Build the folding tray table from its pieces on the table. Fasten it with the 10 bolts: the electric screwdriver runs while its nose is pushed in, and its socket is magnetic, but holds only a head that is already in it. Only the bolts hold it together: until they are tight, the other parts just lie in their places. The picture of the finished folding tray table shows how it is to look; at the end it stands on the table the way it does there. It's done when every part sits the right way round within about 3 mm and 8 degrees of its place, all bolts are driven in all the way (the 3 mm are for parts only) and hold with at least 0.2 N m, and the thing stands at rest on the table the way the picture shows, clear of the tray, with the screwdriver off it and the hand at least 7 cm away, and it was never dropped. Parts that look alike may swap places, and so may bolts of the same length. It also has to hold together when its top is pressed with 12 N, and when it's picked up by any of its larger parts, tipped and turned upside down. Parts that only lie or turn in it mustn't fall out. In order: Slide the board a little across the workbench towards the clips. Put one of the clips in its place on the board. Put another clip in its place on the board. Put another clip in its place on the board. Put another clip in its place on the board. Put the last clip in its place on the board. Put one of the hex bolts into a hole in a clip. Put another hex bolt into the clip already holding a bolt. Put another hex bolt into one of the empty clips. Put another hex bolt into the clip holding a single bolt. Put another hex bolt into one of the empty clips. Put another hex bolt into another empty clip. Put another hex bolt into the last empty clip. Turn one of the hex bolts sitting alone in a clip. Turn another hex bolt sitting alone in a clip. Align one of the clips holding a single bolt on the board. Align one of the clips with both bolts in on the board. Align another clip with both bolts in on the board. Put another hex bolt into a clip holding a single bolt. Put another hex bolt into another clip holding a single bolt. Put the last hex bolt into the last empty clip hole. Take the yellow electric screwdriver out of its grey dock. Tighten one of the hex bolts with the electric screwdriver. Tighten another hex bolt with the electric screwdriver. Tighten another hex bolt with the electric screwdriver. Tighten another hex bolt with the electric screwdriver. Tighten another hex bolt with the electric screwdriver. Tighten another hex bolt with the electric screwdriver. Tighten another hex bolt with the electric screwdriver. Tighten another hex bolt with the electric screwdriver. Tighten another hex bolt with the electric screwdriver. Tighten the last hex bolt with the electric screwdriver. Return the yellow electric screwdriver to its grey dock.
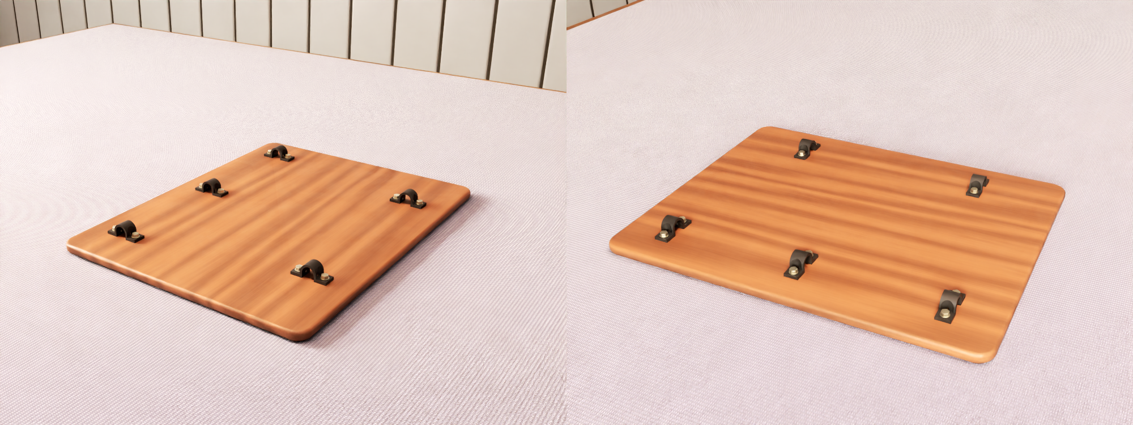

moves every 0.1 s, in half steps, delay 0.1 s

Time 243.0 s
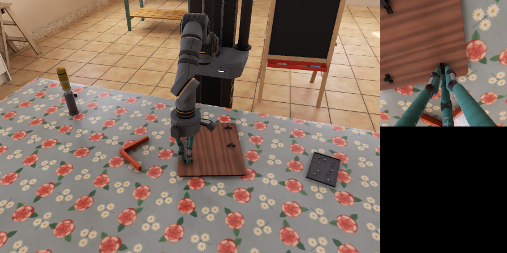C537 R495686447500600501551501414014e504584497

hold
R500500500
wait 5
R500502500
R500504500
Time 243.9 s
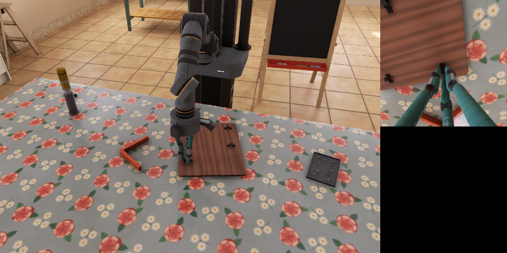C537 R495686447500600501551501414014e504584497

hold
hold
hold
hold
hold
hold
hold
hold
hold
R500502500
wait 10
R500502500500500500514
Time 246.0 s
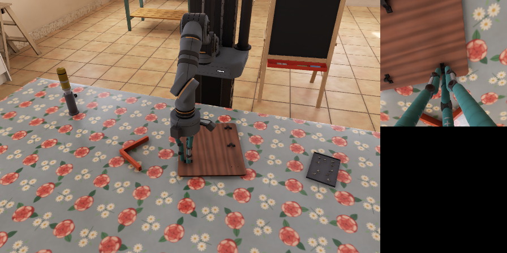C537 R495687447500600501551501414014e504584497

R500502500500500500510
hold
hold
hold
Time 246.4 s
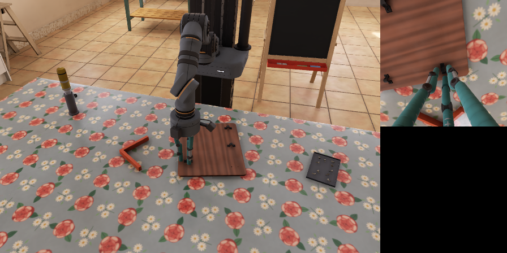C537 R495687447500600501551501414024e504584497

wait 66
R500496500
R498486499
R496474499
R498464499
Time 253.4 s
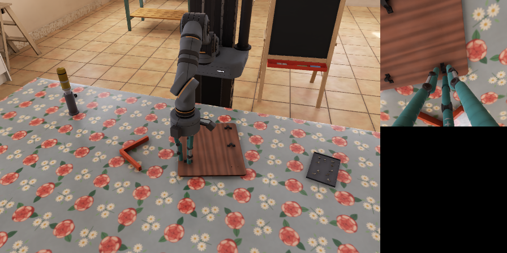C537 R495685447500600501551501414024e504582498

R500462500
R502470501
R503482499
hold
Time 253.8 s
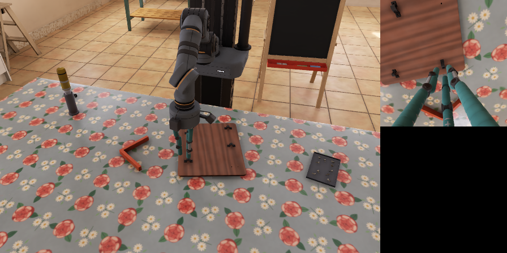C537 R495677447500600500551500414024e504580500

R500498500
hold
hold
hold
hold
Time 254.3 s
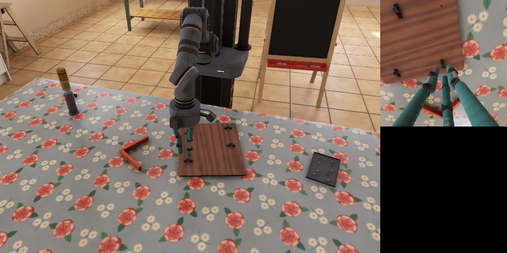C537 R495677447500600501551501414024e504580500

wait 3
B500498500
B500489500
B500474500
B500462501
R493500502 B500459501
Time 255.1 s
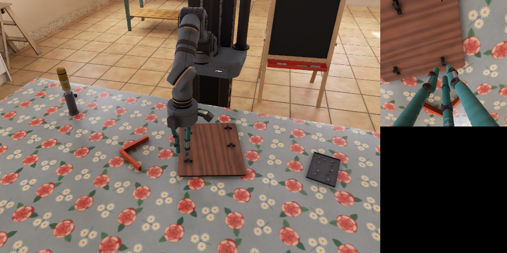C537 R486677450499600501551501414024e495580503

B500466501
B500481500
hold
hold
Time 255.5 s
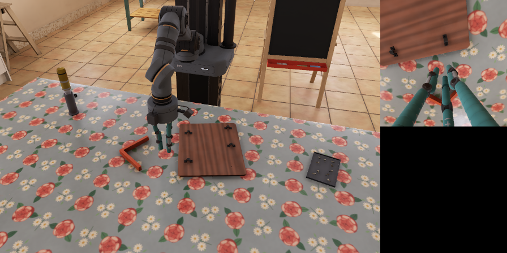C537 R476677453500600500551500414024e486580506

hold
hold
hold
hold
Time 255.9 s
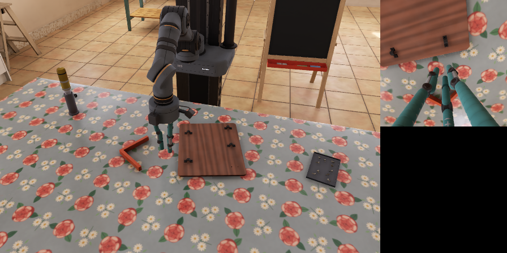C537 R478677453500600501551501414024e486580505

hold
hold
hold
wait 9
R496500507500498500527
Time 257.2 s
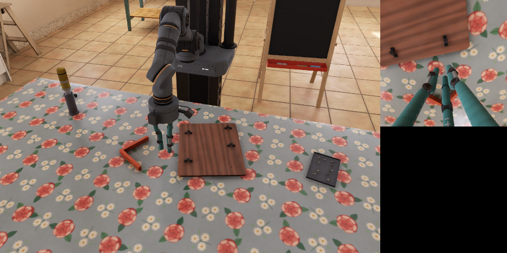C537 R478677453500600501551501414024e486580505

R486498519500494500500
R473496533500488500500
R460494548500484500500
R450494564500478500500
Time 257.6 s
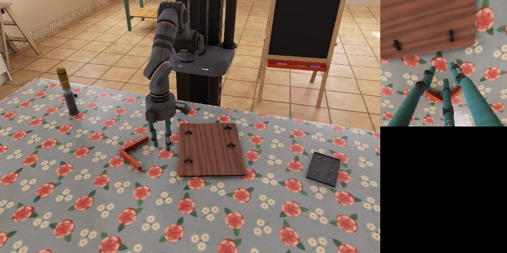C537 R472677459499600500558501419052e483575510

R441492580500474500500
R439492588501472498500
R435498586503472499500
R434504582502472501500
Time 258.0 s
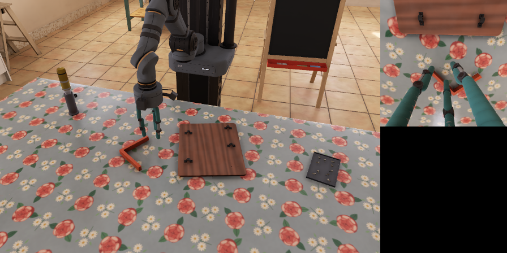C537 R459675477500600500574500432051e475566521

R433504580502472501500
R434498582502472501500
R433494586502470501500
R435492586503470499500
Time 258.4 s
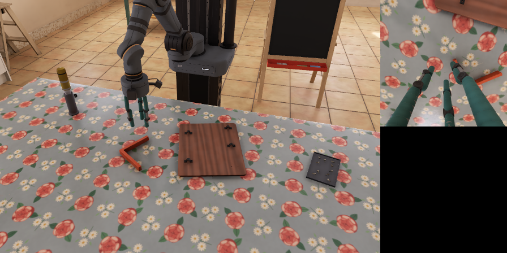C537 R444675495499600500587500450051e466561532

R436494583503472499500
R437496581502472501500
R437494581502472501500
R437490581500472500500
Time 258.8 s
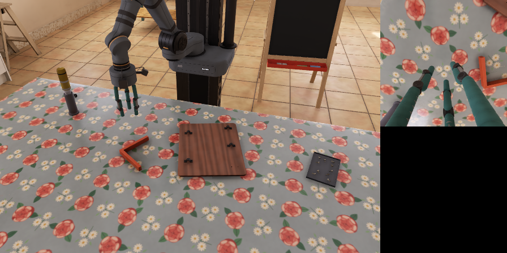C537 R430674513500600500595500470051e457558544

R436490585500472500500
R435494586502472501500
R436496583502472501500
R437496581502470501500
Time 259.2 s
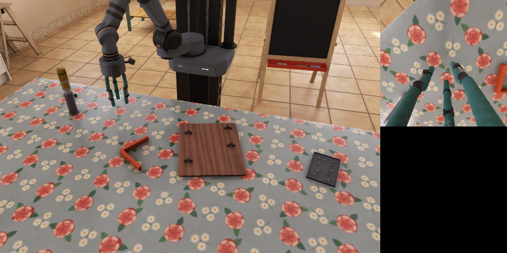C537 R415672533500600500600500494051e449556556

R436498583502470501500
R434500584502472501500
R434498584502472501500
R433498580500472500500
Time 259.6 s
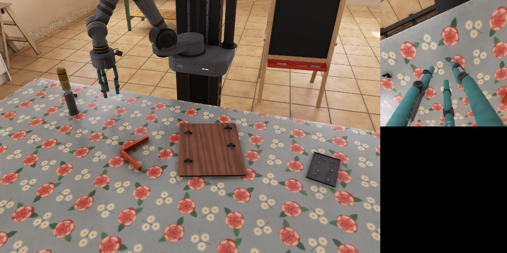C537 R402672549500600500599500513051e439556567

R430500576500472500500
R423506572502472501500
R417508564501470503500
R410512551499472502500
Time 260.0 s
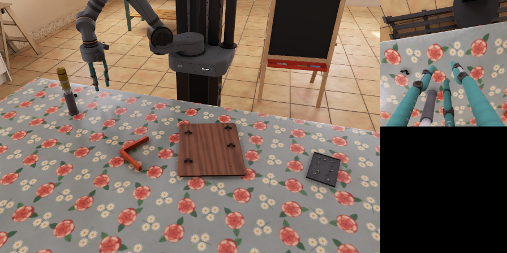C537 R383673566500600500593499537051e428560577

R408516540500474500500
R405522529501476503500
R405528521501478503500
R414528513499480502500
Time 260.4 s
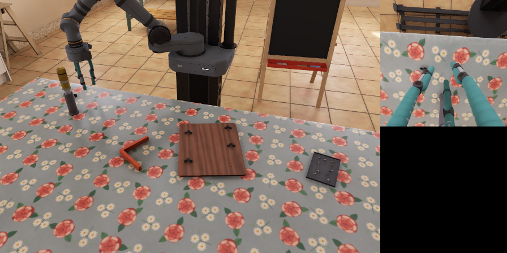C537 R363678571501600501585498552051e412570581

R426522508499484502500
R444514505499488504500
R463508503499492504500
R480502502
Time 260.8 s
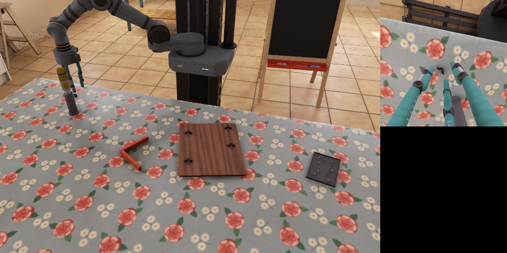C537 R353681573501600501581499559051e404580583

R492500500499498502500
R498500499
hold
hold
hold
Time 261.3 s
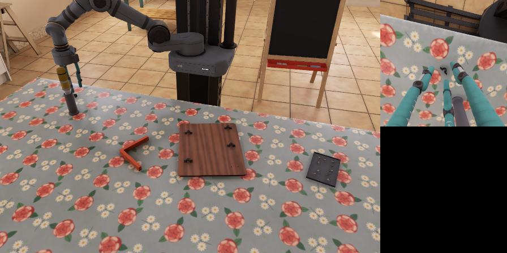C537 R352681573500600500580500560051e403580583

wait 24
R503508497
R508516494500502500500
R511520493
R509518492500502500500
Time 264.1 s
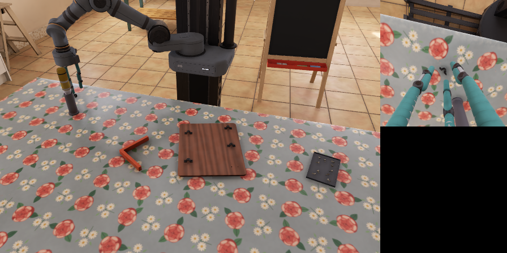C537 R353684572500600500581500559051e403580582

R506512495
hold
hold
R500498500
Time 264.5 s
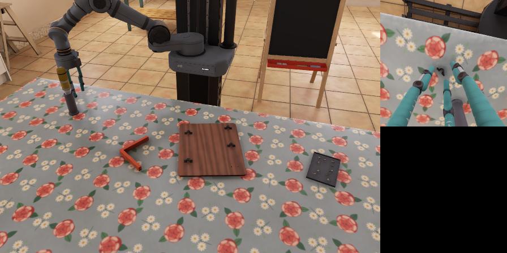C537 R354685571500600500581500558051e403581581

hold
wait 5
R500506500
R502516501
R502520501502500501500
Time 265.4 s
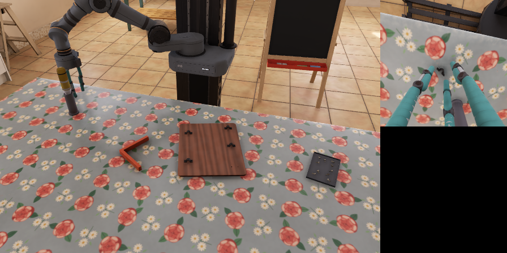C537 R354687571500600500581500558051e403581581

R500514500
hold
hold
hold
hold
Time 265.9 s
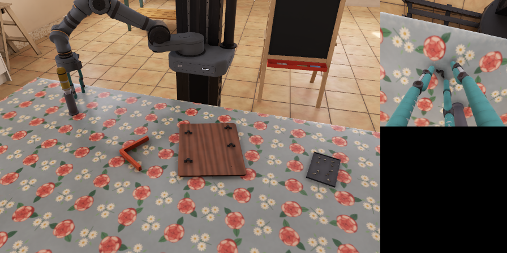C537 R354689571500600501581499558051e402582581

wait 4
R502500501500500500484
hold
R500500500
hold
hold
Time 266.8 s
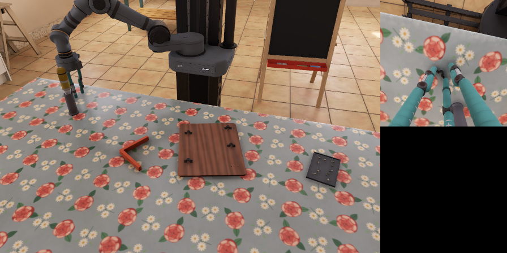C537 R354688571500600501581499558039e403582581

hold
hold
R500500500500500500506
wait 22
R500488500
R503474499
R518462489499492502500
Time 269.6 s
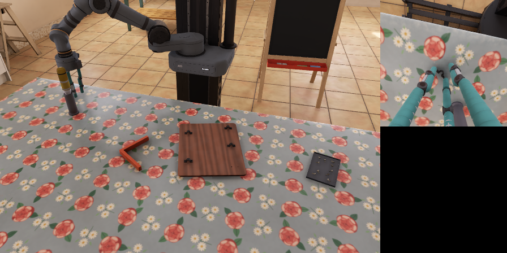C537 R355686571500600501581500558039e404580581

R539456477500482506500
R560466464503472511500
R577482455504466514500
R586494452504464514500
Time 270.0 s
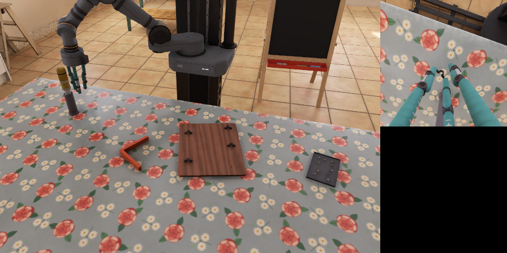C537 R366679564491600501568506573039e416568577

R591500451507462513500
R595502450508460513500
R593502450508462513500
R589500450510462514500e576476444
